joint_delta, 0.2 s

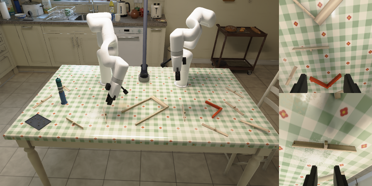R joints 31 3 -8 134 -33 47 -69, 484 -225 121, 17 -37 -91, 90 43 0, 24. L joints 49 -28 -21 134 -18 76 -61, 379 228 268, 2 15 -99, -99 11 0, 54. Camera 1507 12 891, -82 -3 -57, -4 100 1

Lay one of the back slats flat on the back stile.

R495564491479469491586500 L462547509490516494637498
